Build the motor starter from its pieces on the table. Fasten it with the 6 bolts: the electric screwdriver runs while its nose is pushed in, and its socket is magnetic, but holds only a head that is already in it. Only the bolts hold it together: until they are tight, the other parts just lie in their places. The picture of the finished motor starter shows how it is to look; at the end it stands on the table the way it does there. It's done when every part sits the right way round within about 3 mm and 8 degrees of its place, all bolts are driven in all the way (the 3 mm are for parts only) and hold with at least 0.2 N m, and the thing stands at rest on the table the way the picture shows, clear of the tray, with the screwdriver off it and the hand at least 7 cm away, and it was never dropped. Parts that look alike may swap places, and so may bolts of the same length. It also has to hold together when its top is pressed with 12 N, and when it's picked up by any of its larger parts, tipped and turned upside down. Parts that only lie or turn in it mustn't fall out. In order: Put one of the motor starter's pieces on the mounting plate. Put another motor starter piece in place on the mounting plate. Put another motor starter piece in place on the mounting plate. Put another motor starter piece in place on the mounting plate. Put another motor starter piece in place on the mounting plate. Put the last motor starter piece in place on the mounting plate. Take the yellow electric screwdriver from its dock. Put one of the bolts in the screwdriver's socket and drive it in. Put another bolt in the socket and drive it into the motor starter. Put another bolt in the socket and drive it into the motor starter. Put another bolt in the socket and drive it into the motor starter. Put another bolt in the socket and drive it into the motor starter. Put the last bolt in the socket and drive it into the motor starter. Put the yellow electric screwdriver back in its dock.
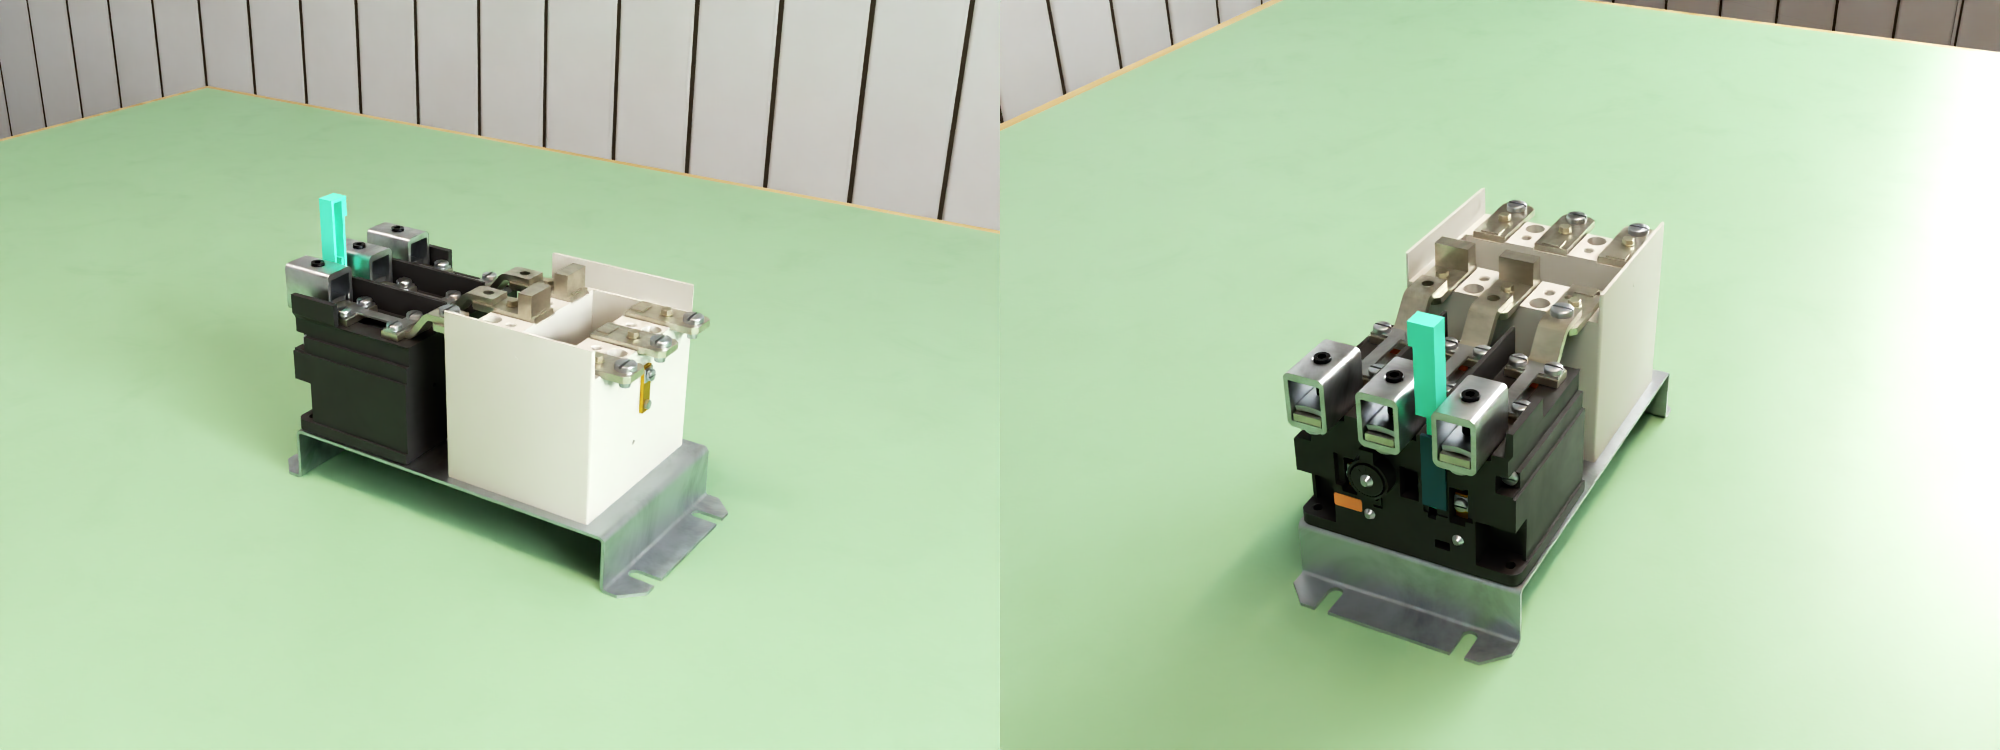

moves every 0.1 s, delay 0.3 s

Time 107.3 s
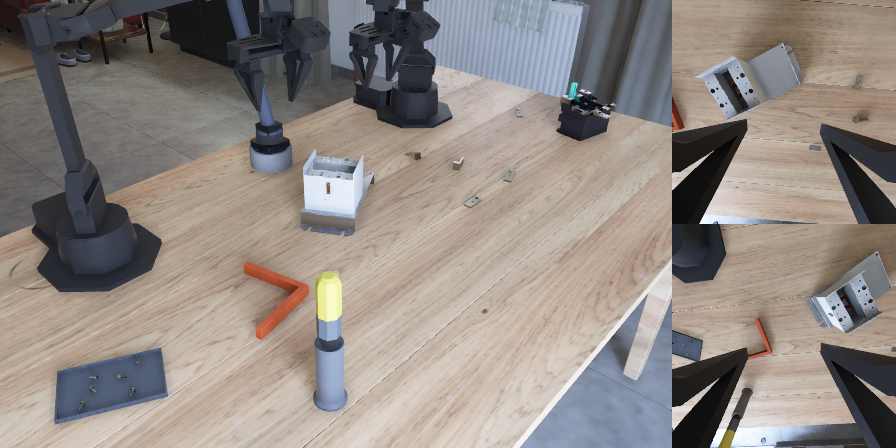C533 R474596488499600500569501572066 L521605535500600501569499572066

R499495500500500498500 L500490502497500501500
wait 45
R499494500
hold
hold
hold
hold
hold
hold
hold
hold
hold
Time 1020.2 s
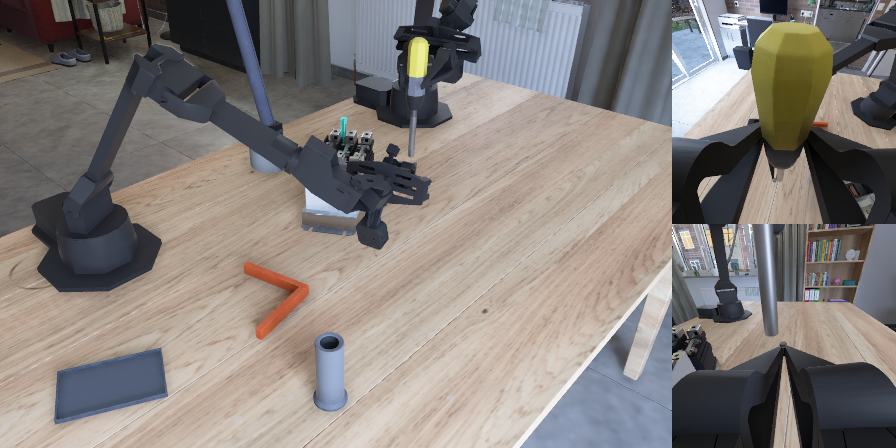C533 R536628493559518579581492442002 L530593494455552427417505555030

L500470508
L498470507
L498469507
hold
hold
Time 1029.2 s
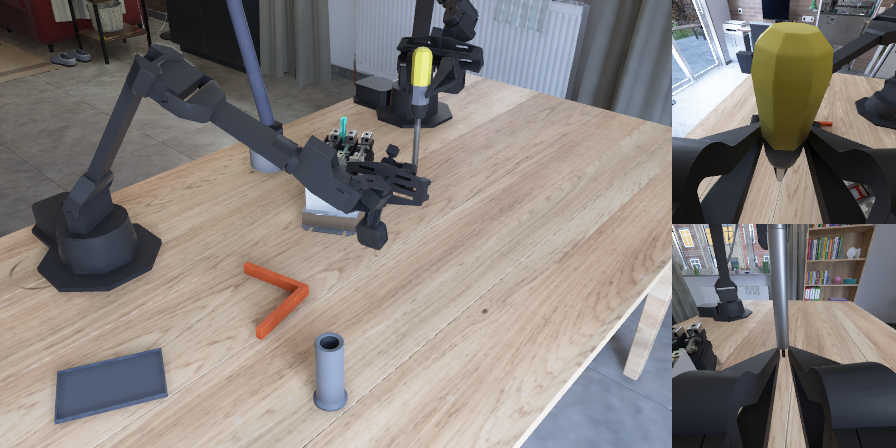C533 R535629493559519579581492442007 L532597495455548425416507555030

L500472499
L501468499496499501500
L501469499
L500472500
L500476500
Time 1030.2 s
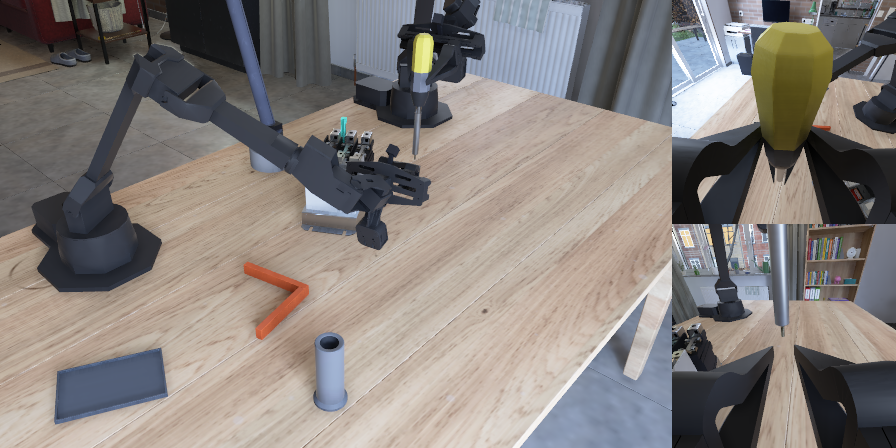C533 R535628493559519579581492442018 L532591494455548425416506554030

hold
hold
hold
hold
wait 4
R501481499
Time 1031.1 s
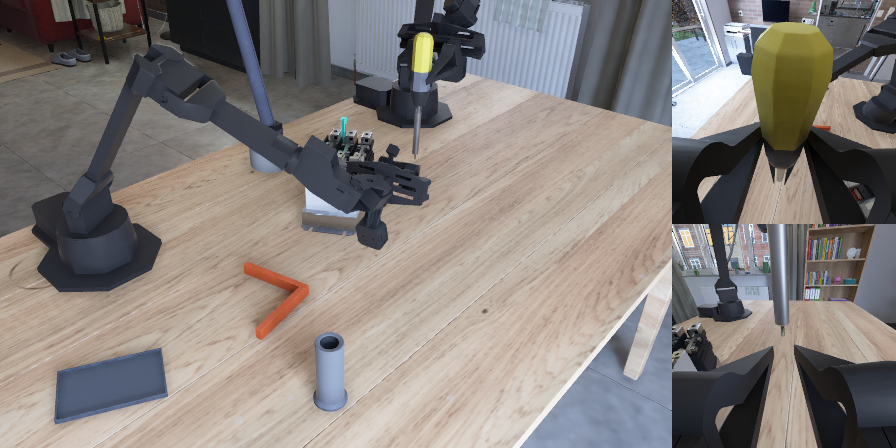C533 R535628493559519579581492442018 L532591494455548425416506554030

hold
hold
hold
hold
hold
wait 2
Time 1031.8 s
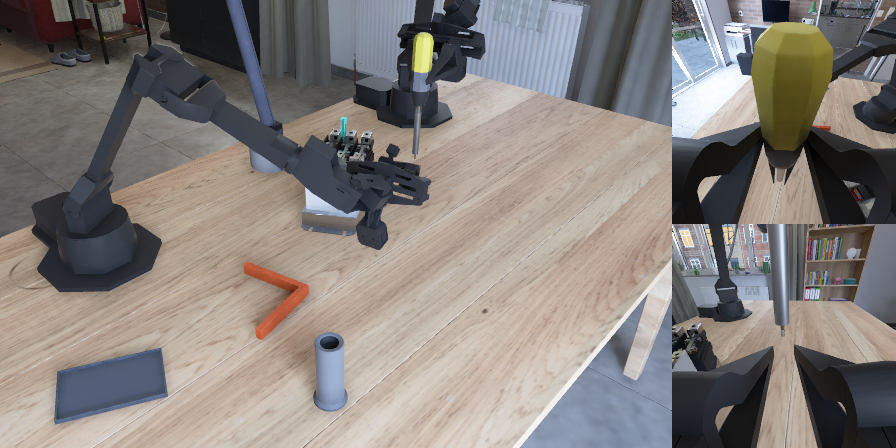C533 R535628493559519579581492442018 L532591494455548425416506554030

hold
hold
hold
hold
hold
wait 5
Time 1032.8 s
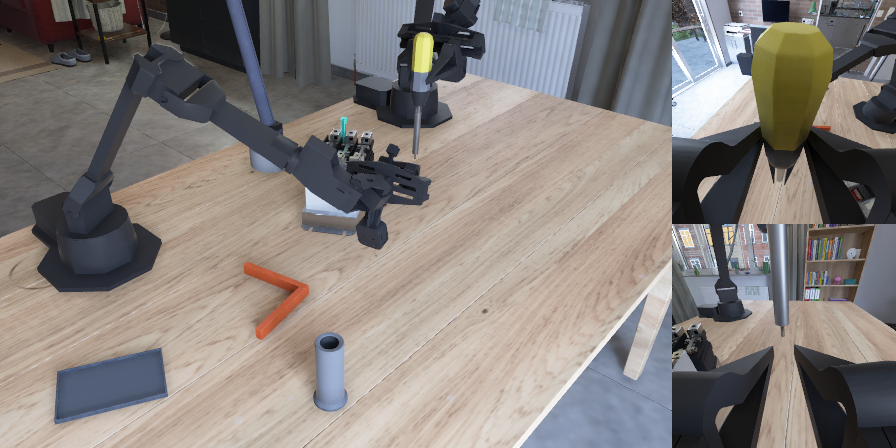C533 R535628493559519579581492442018 L532591494455548425416506554030

hold
hold
hold
hold
hold
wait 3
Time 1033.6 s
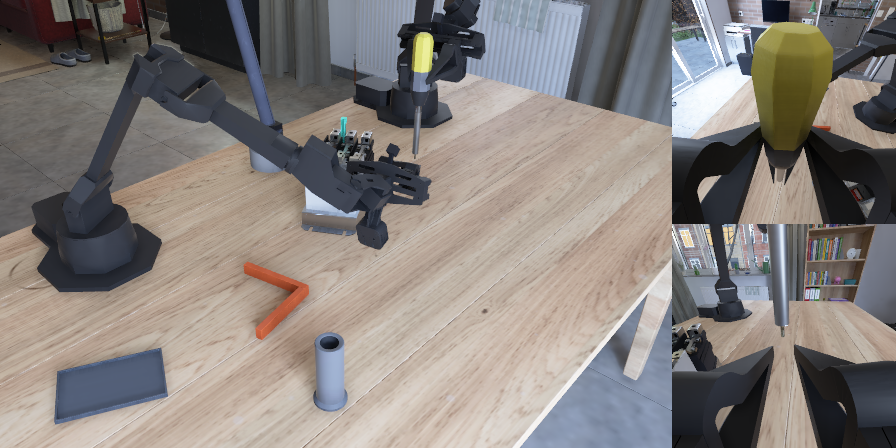C533 R535628493559519579581492442018 L532591494455548425416507554030

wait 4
L497478505496501501500
L491465513494503501500
L481462517494507500500
L468471518496512500500
L455477520497517500500
L444480520497520500500
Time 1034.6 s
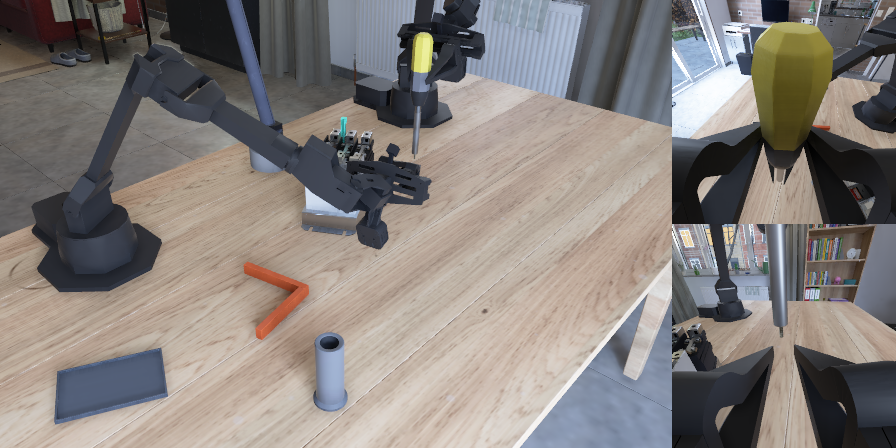C533 R536628493559519579581492442018 L532591494455548425417506555030

L438484520498521500500
L435490519499522500500
L434495520499522501500
L434497522499522501500
L437499522499521501500
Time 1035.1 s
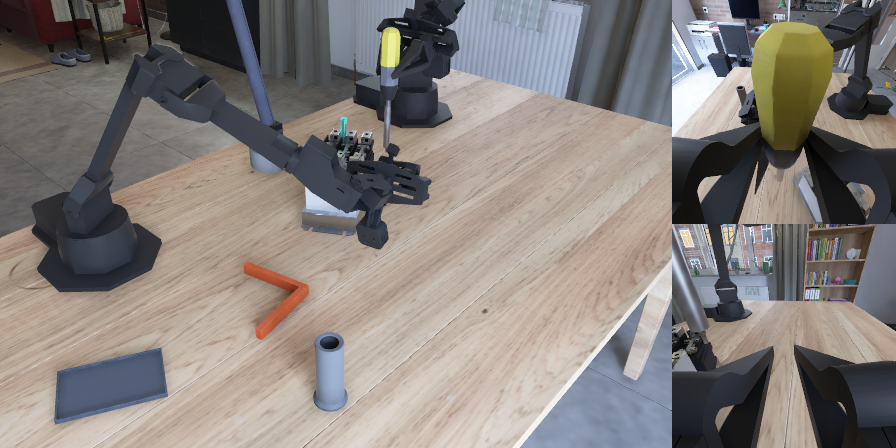C533 R536628493559519579581492442018 L516590500441550437429507571030

L444501522499519501500
L455503518499516502500
L468506513499511502500
L480500510498507502500
L489486510495504503500
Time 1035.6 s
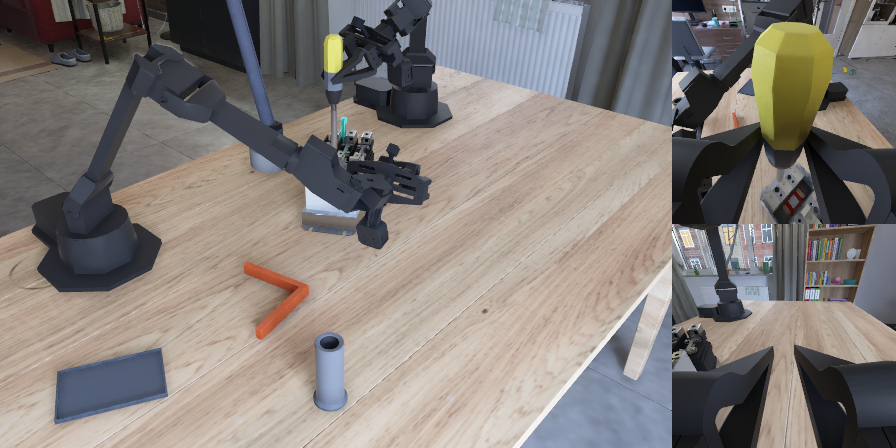C533 R536628493559519579581492442018 L493595507427553457452505588030

L495478510494502503500
L498474508
hold
hold
L499467507
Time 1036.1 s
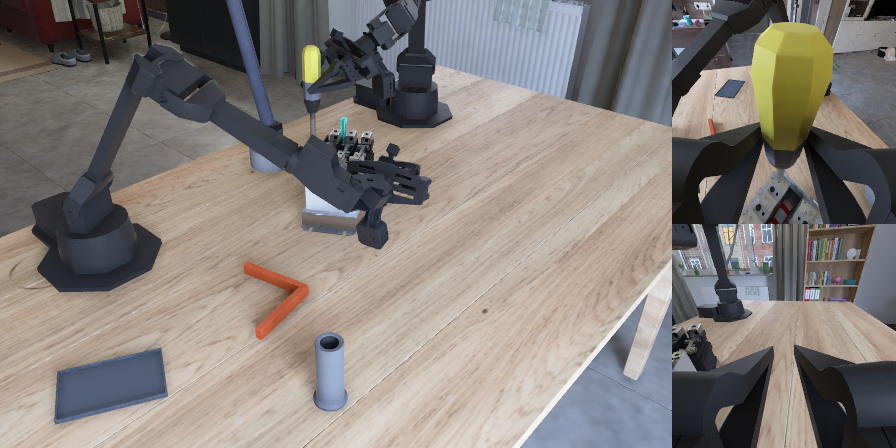C533 R536628493559518579581492442018 L485601511422553465462504592030

hold
hold
hold
hold
hold
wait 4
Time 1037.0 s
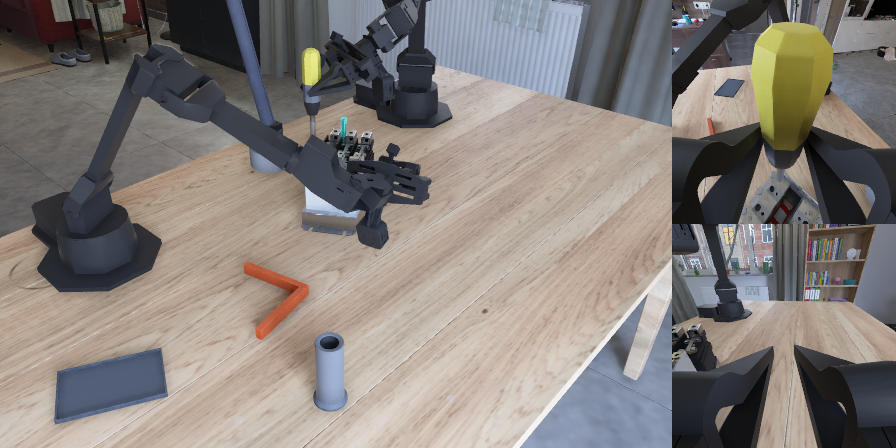C533 R536628493559518579581492442018 L485602511422553465462504592030

hold
hold
hold
hold
hold
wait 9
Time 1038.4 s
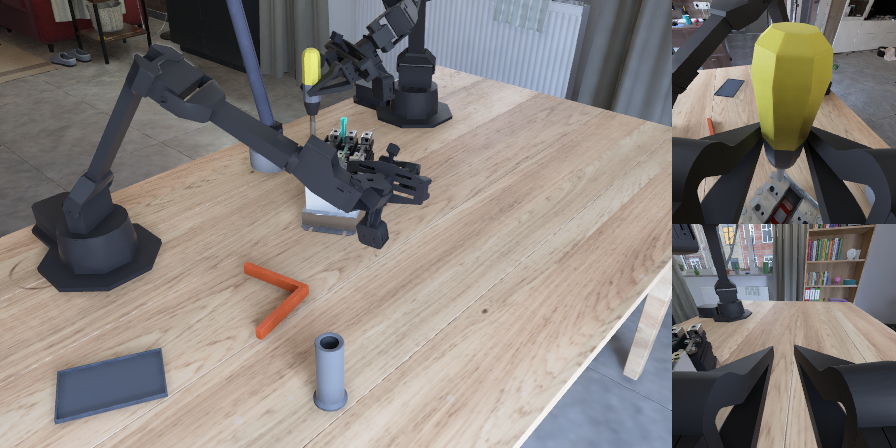C533 R536628493559518579581492442018 L485602511422553465462504592030

hold
hold
hold
hold
hold
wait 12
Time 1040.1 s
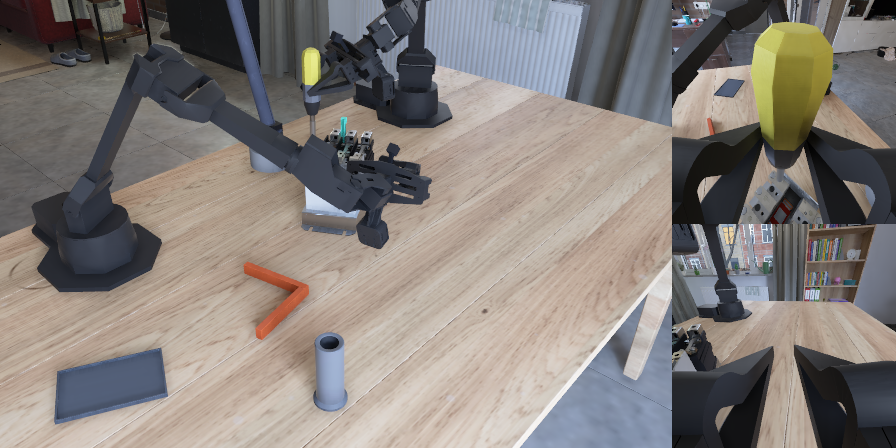C533 R536628493559518579581491442018 L485602511422553465462504592030

hold
hold
hold
hold
hold
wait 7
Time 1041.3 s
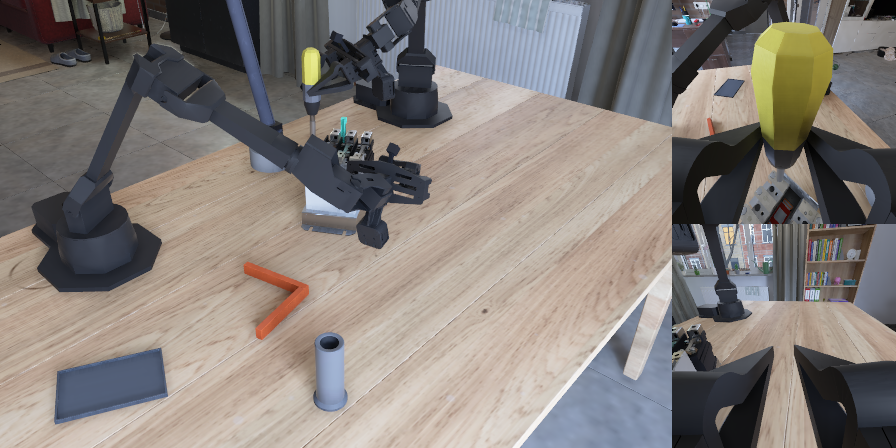C533 R536628493559518579581491442018 L485601511422553465462504592030

hold
hold
hold
hold
hold
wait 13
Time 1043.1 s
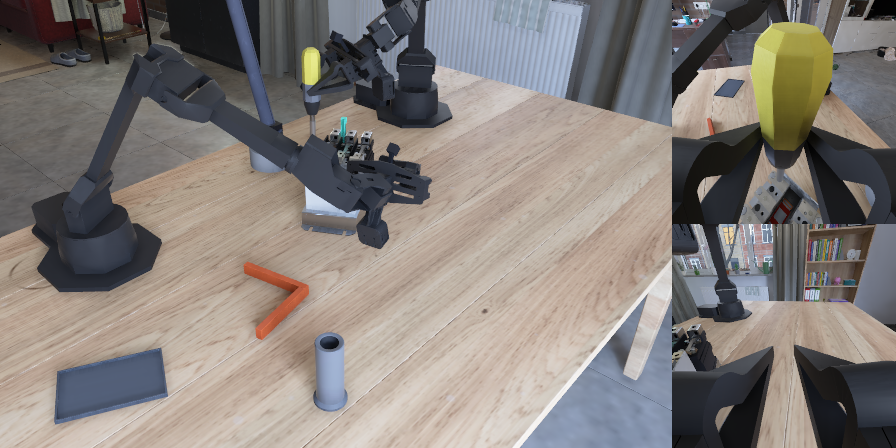C533 R536628493559518579581491442018 L485601511422553465462504592030

hold
hold
hold
hold
hold
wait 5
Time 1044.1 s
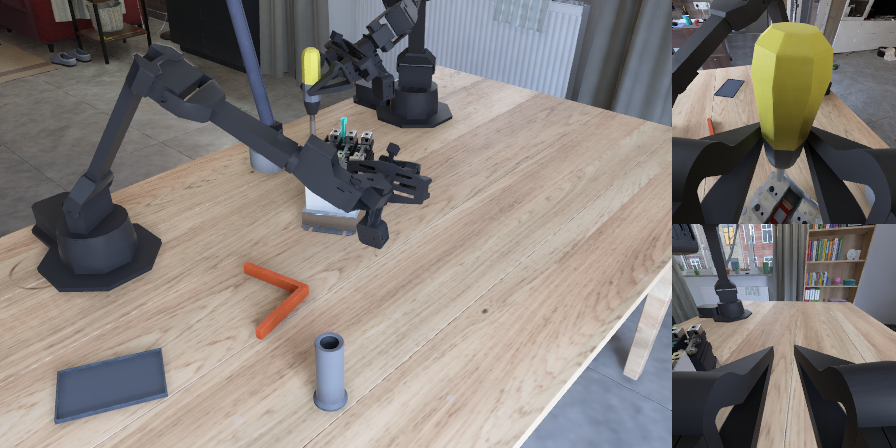C533 R536628493559518579581491442018 L485601511422553465462504592030

hold
hold
hold
hold
hold
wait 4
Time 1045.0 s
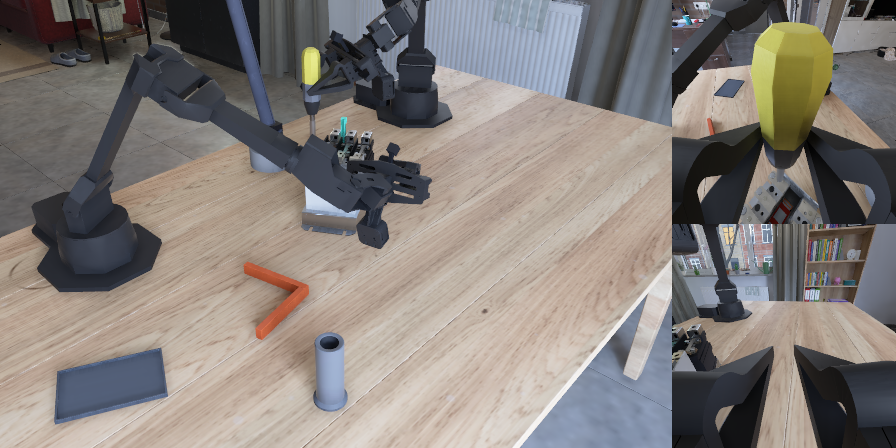C533 R536628493559518579581491442018 L485601511422553465462504592030

hold
L499470506
L501478505
L502487504
L501488504
L500485504
L499480504
L499478504
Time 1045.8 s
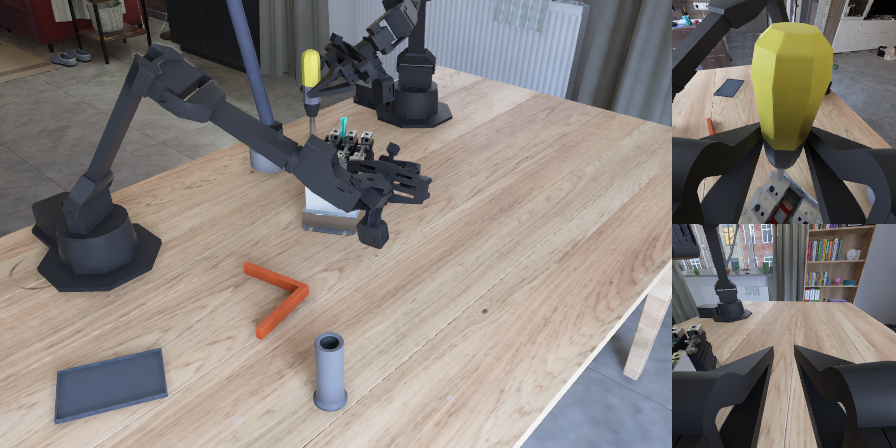C533 R536628493559518579581491442018 L485603511422553465462505592030

L499476504
L500477504
hold
L499475504
hold
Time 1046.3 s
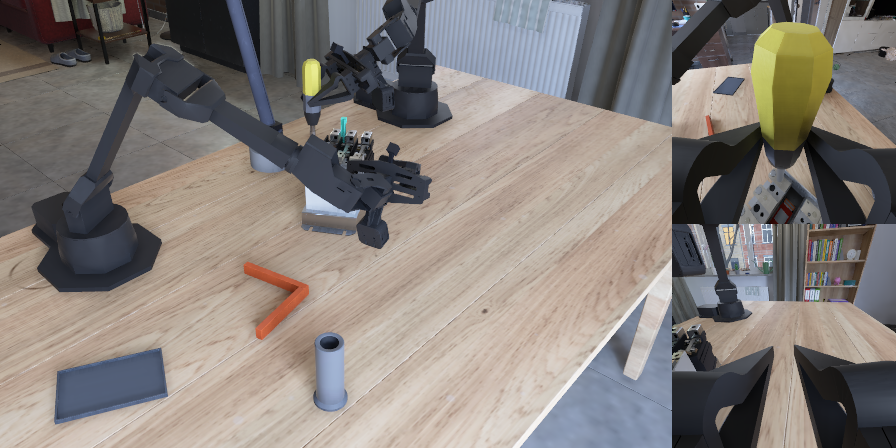C533 R536628493559518579581491442018 L485607511422552465462505592030

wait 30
L499475503
L499477503
L498478502
hold
L498479503
hold
hold
hold
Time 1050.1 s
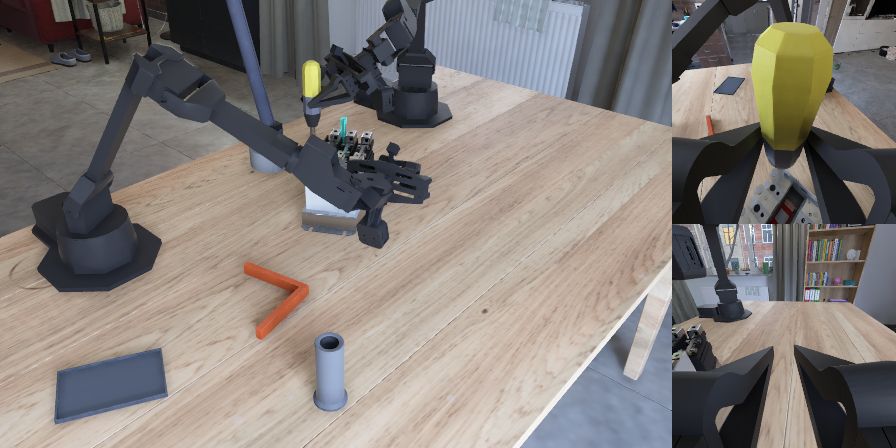C533 R536627493559518579581491442018 L485607511422552465462506592030

hold
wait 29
L500479503
L501481503
L503481503
L505481504
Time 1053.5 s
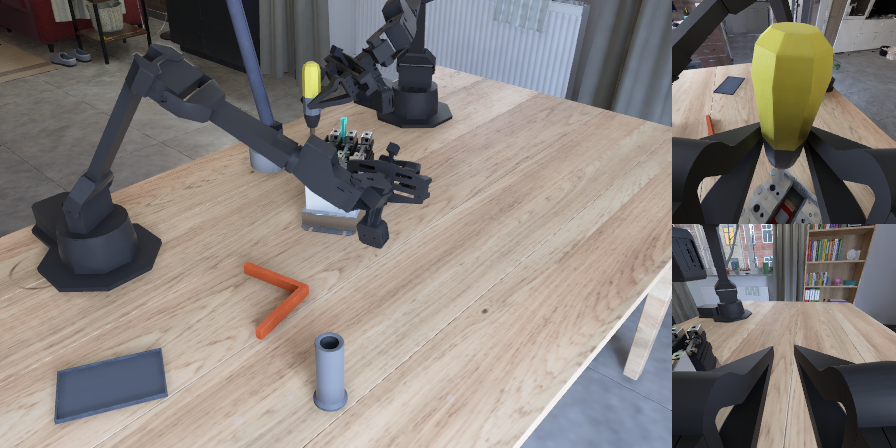C533 R536627493559518579581491442018 L485607511422552465462506592030

L506483504
L506484504
L506486504
L506488504
L506489504
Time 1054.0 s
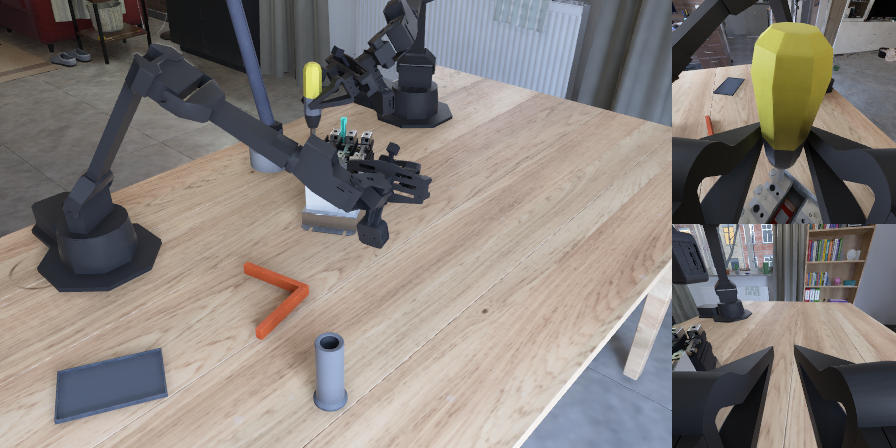C533 R536627493559518579581491442018 L485608511421551465462506592030

hold
hold
L505489502
hold
L505490502
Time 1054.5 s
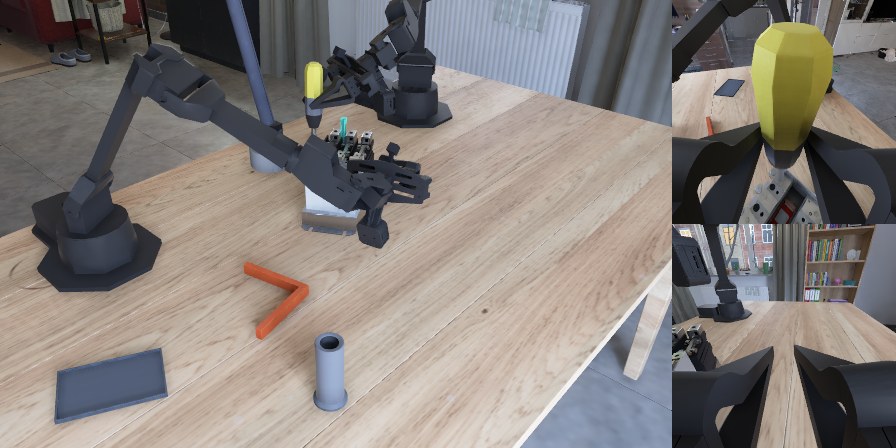C533 R536627493559518579581491442018 L485608512421549464462507592030

hold
hold
hold
hold
L505491502
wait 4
L505491502
hold
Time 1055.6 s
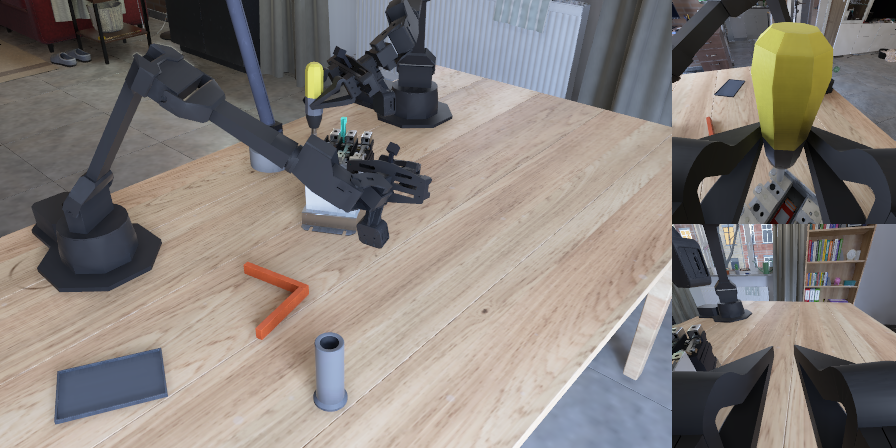C533 R536627493559518579581491442018 L485608512421549464462507592030

hold
L506493503
hold
hold
L506493502
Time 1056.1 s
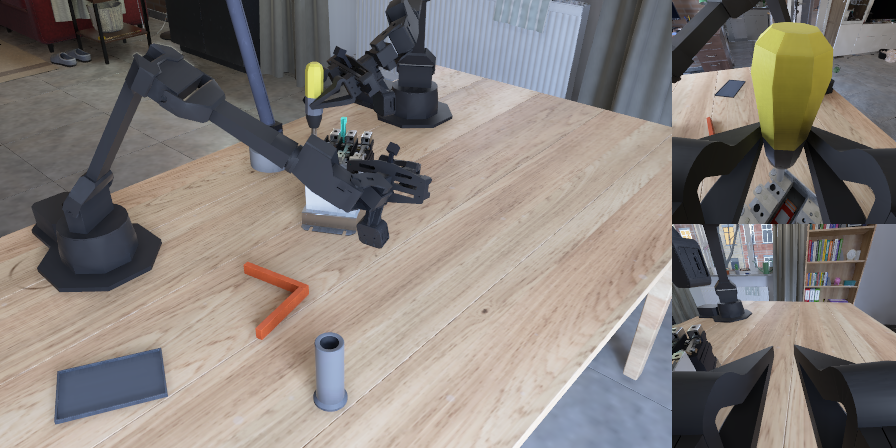C533 R536627493559518579581491442018 L485608512421549464462507592030

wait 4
L506494502
L505494503
hold
hold
hold
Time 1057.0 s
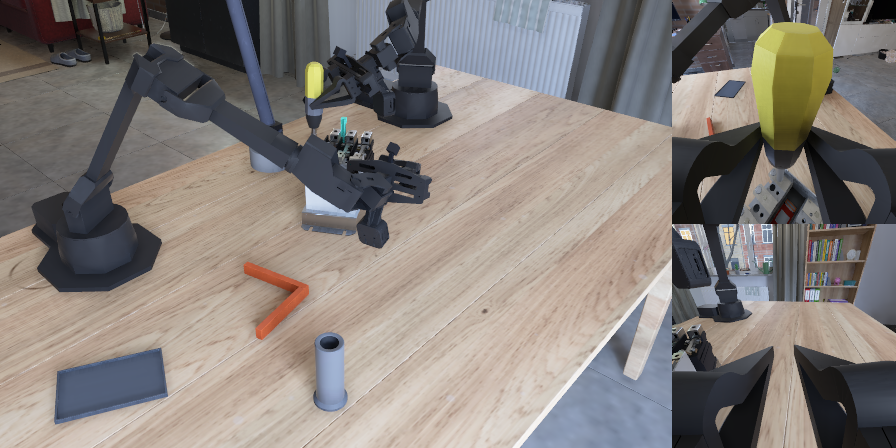C533 R536627493559518579581491442018 L485608512420548464462507592030

hold
hold
hold
hold
hold
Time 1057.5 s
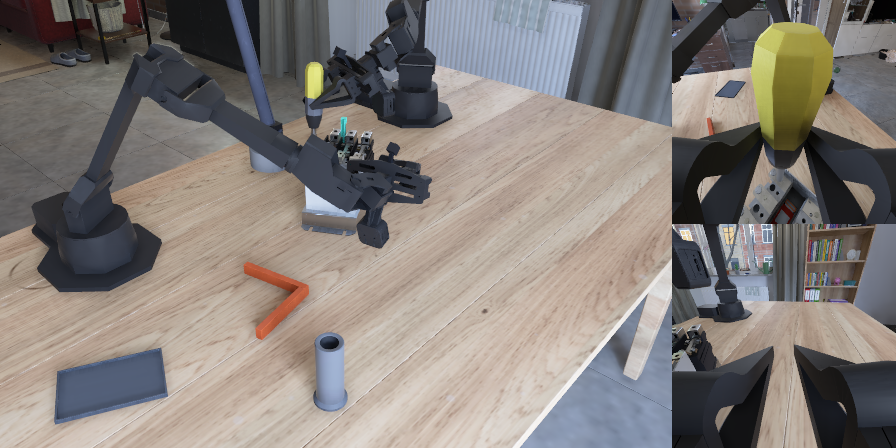C533 R536627493559518579581491442018 L485608512420548463462507592030

L506494502
L507494502
hold
L507495502
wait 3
L508495501
hold
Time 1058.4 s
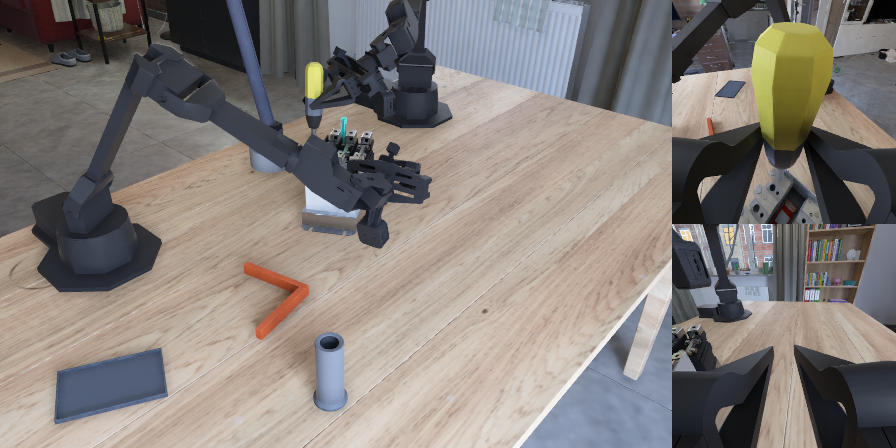C533 R536627493559518579581491442018 L485608512420548463462508592030

hold
hold
hold
hold
hold
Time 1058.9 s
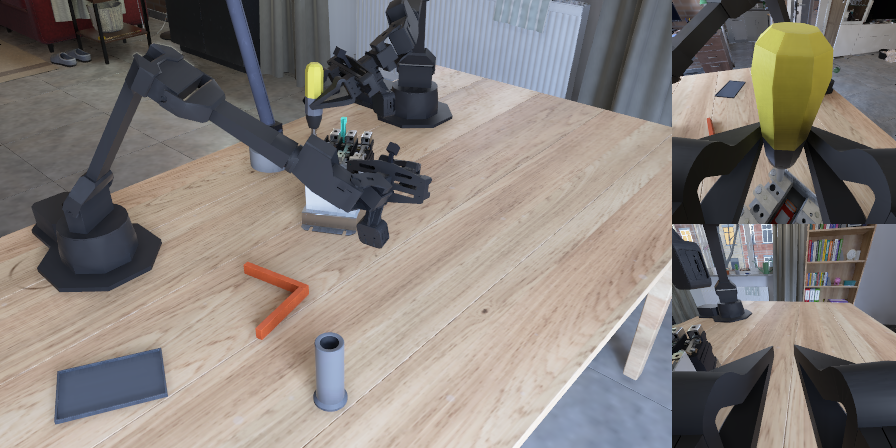C533 R536627493559518579581491442018 L485608512420548463462508592030

hold
hold
hold
hold
L508496501
hold
hold
hold
hold
L508497501
hold
hold
L508497501
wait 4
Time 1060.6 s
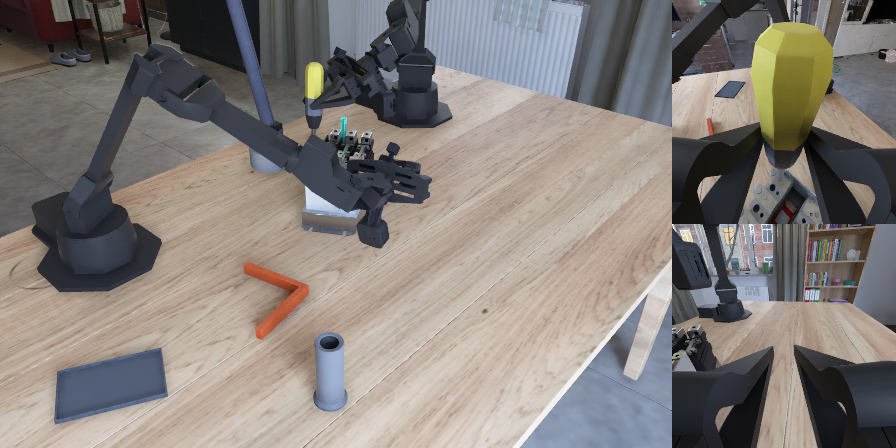C533 R536627493559518579581491442018 L485608512420548464462508592030

hold
hold
hold
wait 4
L508497501
hold
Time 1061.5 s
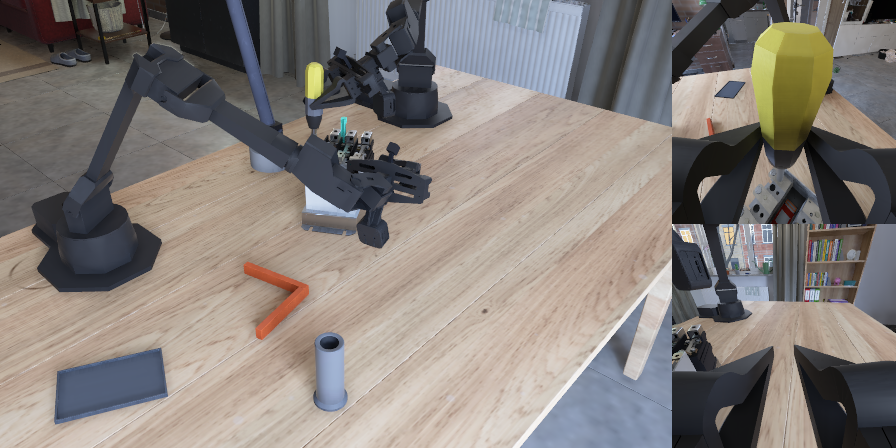C533 R536627493559518579581491442018 L485608512420548464462508592030

hold
hold
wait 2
L508497501
hold
hold
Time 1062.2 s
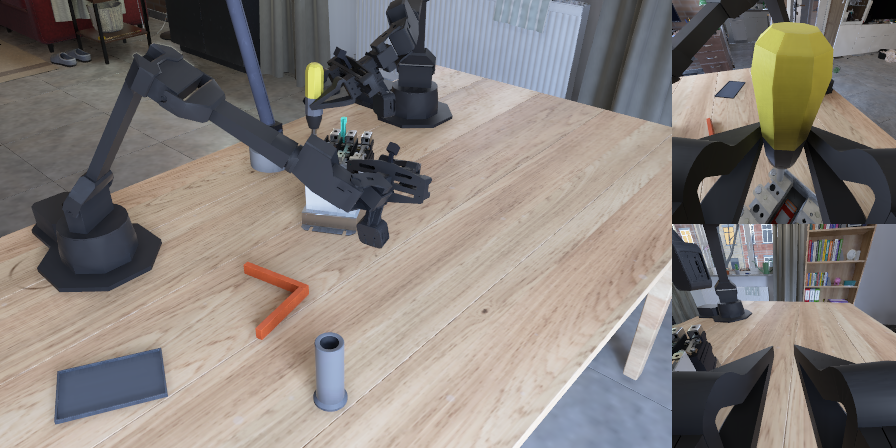C533 R536627493559518579581491442018 L485608512420548464463508592030

hold
hold
hold
hold
hold
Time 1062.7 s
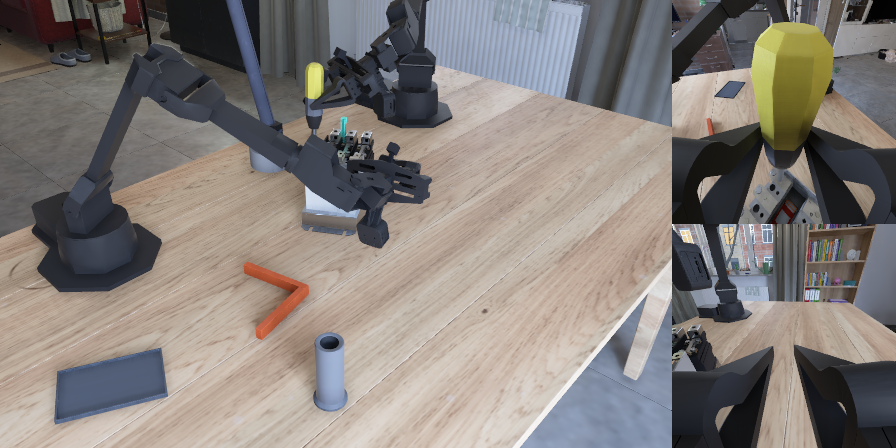C533 R536627493559518579581491442018 L485608512420548464463508592030

hold
hold
hold
hold
hold
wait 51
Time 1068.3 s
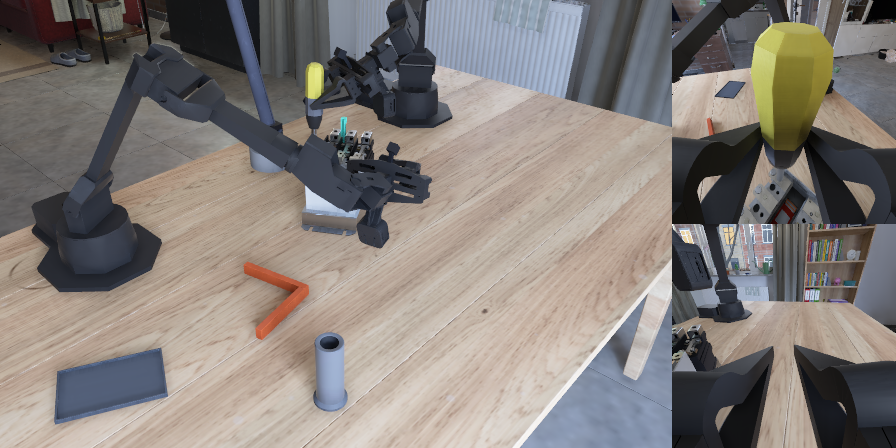C533 R536627493559518579581491442018 L485608513420548463462508592030

hold
hold
hold
hold
hold
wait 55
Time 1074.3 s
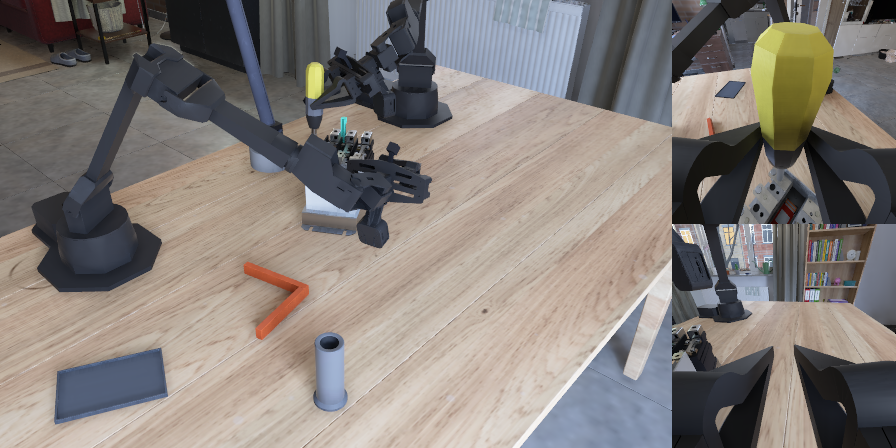C533 R536627493559518579581491442018 L485608513420548463462508592030

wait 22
L507499501
L505500501
L504502501
L503504501
L503505501
L503505502
L503505502
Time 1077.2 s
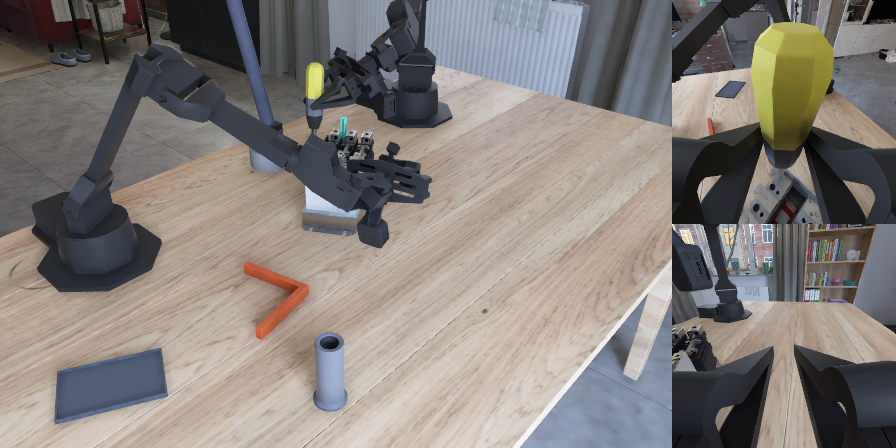C533 R536627493559518579581491442018 L485609512420548463462508592030

L503505502
L503506502
hold
hold
L503507501
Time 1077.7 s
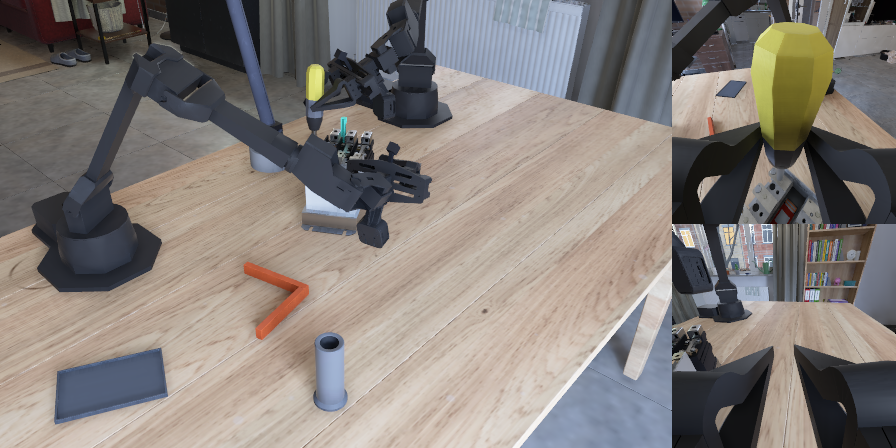C533 R536627493559518579581491442018 L485609513420547463461508592030

hold
hold
L503508501
hold
L503508501
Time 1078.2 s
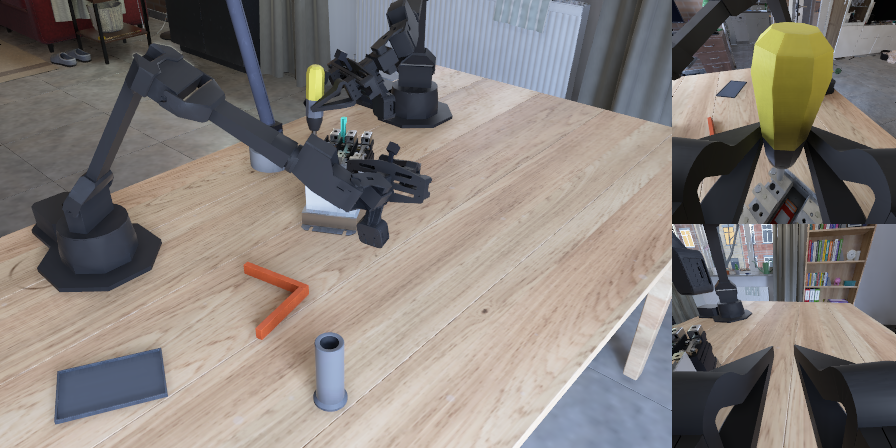C533 R536627493559518579581491442018 L485609513420547462461508592030

L503509501
hold
L503509501
L504510501
hold
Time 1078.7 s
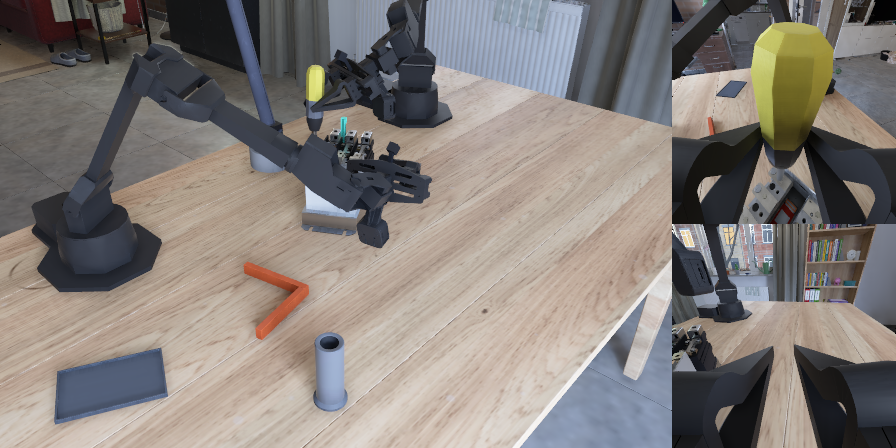C533 R536627493559518579581491442018 L486609513420547462461508592030

hold
L503511502
hold
hold
hold
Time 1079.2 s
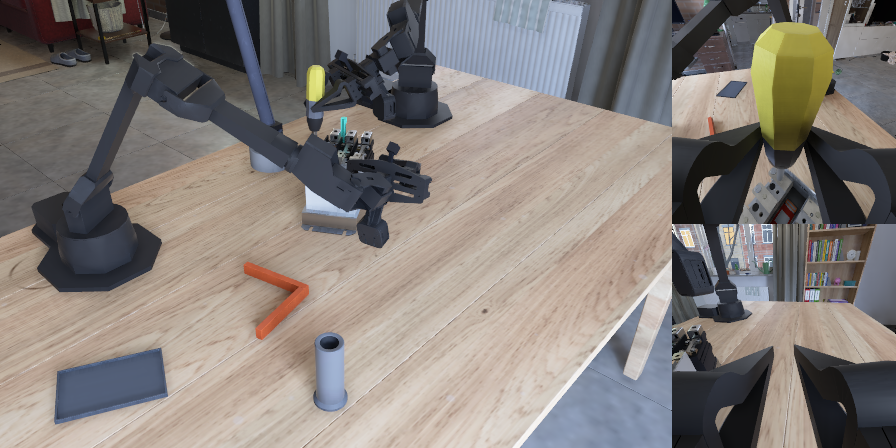C533 R536627493559518579581491442018 L486609513420547462461508592030

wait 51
R499480499500500497503
R495469497498500497500
R489456494497500498512
R482441490495500500500
R476429487493500501512
R471424483490501502500
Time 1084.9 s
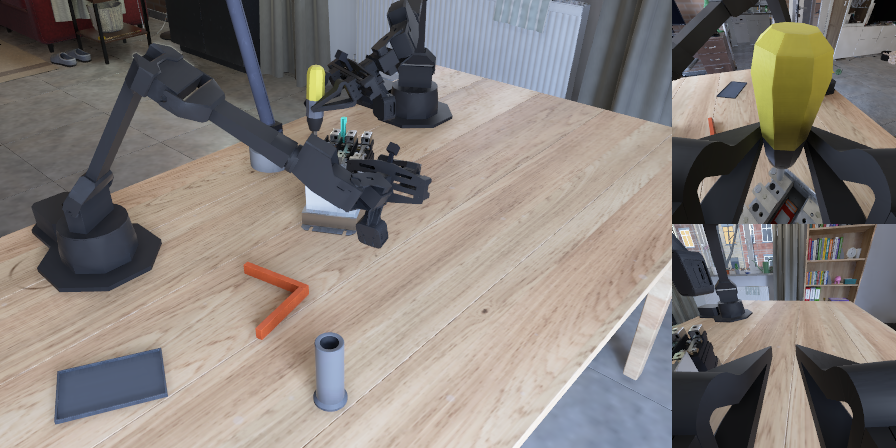C533 R535627493558519579581493442026 L486609513420547462461509592030

R469422482489503503511
R468420482488506503500
R468422484488508502503
R470428486488510501500
R476438491489510499500
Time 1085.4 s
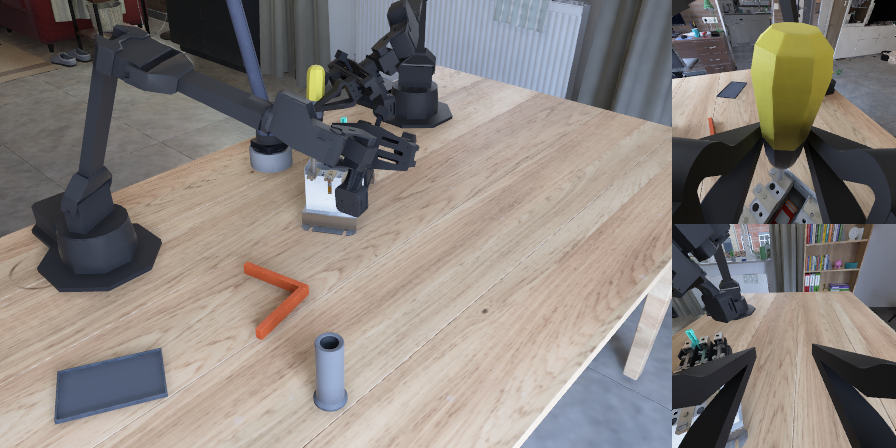C533 R527610487556532576581496441051 L486609513420547462461509592030

R485452498491508498500
R495469504494506497500
R503488507497503499500
R507497507499502499500
R505497505
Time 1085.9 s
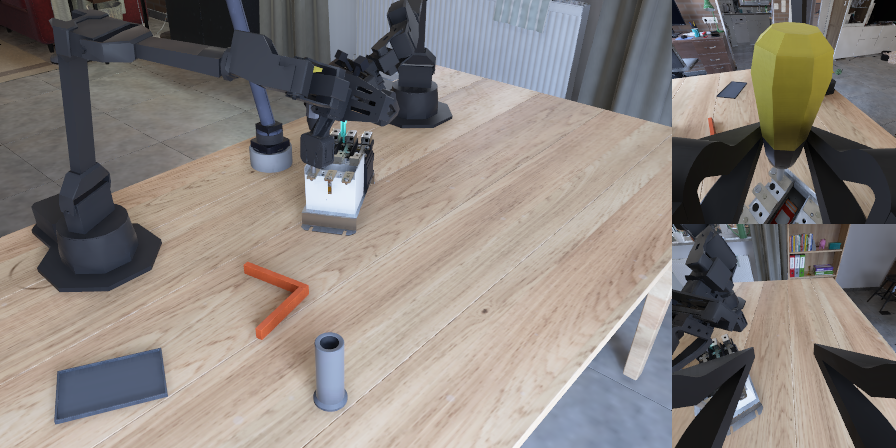C533 R519595483561546564574496433054 L486609513420547462461509592030

hold
hold
R502495501500500499500
hold
hold
